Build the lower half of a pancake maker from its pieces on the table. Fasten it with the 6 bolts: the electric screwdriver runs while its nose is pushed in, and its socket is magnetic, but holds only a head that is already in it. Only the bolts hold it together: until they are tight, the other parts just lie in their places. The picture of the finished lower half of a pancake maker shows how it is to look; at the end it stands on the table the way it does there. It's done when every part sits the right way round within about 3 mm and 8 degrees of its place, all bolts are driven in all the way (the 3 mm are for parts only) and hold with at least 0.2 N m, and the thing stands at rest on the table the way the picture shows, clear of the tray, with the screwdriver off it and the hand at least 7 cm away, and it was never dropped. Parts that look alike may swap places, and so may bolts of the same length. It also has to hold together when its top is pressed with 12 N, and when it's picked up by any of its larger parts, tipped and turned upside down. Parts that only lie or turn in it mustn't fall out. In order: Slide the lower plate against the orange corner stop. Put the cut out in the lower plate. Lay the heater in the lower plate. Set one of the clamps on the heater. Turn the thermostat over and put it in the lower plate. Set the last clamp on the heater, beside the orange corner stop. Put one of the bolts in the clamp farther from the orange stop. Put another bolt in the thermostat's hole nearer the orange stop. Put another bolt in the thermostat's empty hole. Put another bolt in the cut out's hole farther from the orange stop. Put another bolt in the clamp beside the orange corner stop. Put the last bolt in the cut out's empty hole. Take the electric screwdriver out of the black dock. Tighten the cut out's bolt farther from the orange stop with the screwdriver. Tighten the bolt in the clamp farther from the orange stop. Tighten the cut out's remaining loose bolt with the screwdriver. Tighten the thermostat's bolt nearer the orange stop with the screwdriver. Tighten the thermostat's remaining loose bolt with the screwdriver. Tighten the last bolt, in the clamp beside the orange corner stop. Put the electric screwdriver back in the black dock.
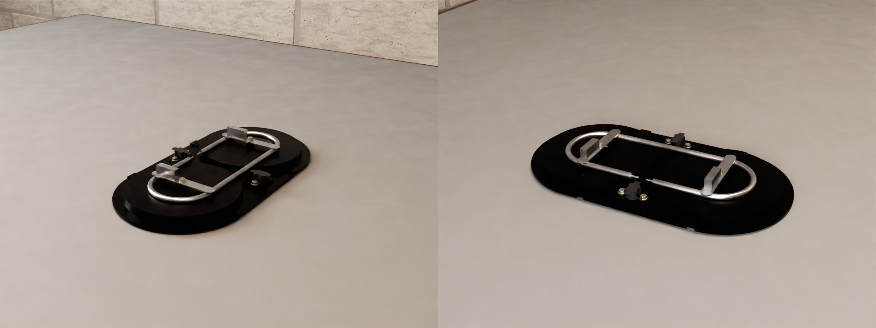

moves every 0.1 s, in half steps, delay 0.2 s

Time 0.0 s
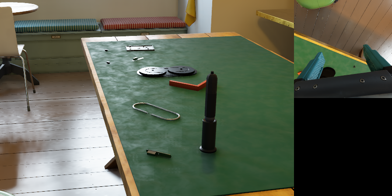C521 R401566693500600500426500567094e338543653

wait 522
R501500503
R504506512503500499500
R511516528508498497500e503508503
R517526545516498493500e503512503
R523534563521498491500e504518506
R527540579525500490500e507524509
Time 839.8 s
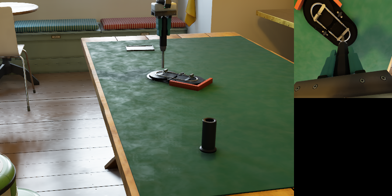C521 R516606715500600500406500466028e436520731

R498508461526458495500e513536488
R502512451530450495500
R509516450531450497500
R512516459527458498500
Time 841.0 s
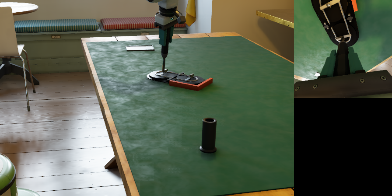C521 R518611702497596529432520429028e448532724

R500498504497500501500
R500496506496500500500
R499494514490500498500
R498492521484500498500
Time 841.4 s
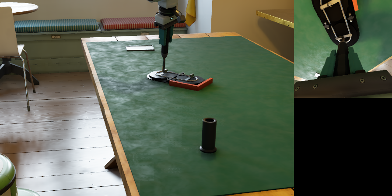C521 R518611703497596528433518429028e447531725

R497492525481500499500
R498494523482500497500
R498494523482500497500
R497494525482500497500
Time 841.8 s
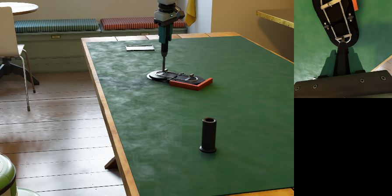C521 R518610707498599516433511427028e441530727

R497494525482500497500
R498494523484500498500
R498498512
R499500504498500499500
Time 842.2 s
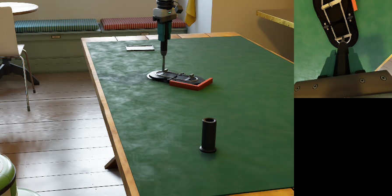C521 R517610712500600502433502426028e436529728

hold
hold
hold
hold
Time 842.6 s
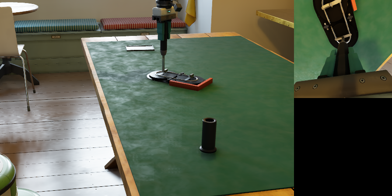C521 R517610713501600500433500426028e435529728

hold
hold
hold
hold
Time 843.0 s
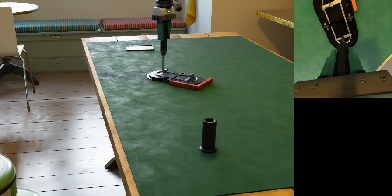C521 R517610713501600500433500426028e435529728

R500500500
R500502500
R500506500
R500506500
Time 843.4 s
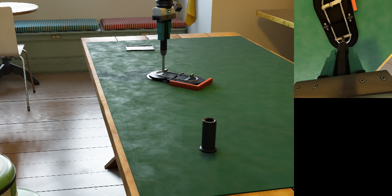C521 R517610713500600500433500426028e435529728

R500508500
R500508500
hold
hold
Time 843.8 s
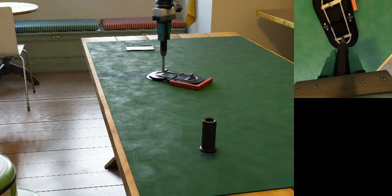C521 R517611713500600500433500426028e435529728

hold
hold
hold
hold
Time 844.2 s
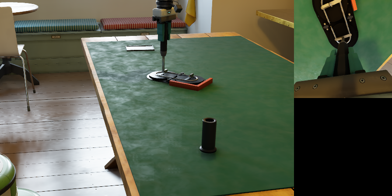C521 R517611713500600500433500426028e435529728

R500508500
R498514499
R498518499
R498520499
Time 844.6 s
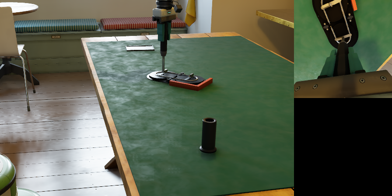C521 R517611713500600499433500426028e436530728

R500524500
R498528499
R498530499
R498532499
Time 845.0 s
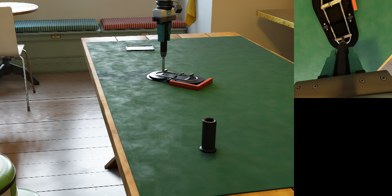C521 R517612713500600499433499426028e436530728

R499534497
hold
hold
R496534499
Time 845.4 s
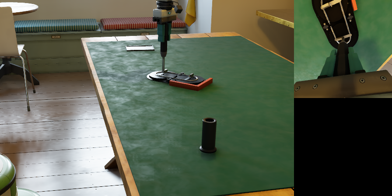C521 R517612713500600499433499426028e436530728

R496536499
hold
hold
R499536497
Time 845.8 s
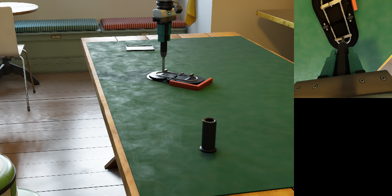C521 R517612713500600499433499426028e436530728

hold
R498536499
hold
hold
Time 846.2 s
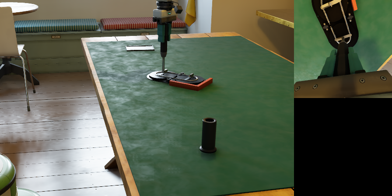C521 R517612713500600499433499426028e436530728

hold
hold
hold
hold
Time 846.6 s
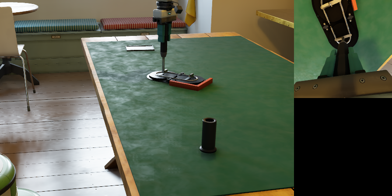C521 R517612713500600499433499425028e436530728

hold
hold
hold
hold
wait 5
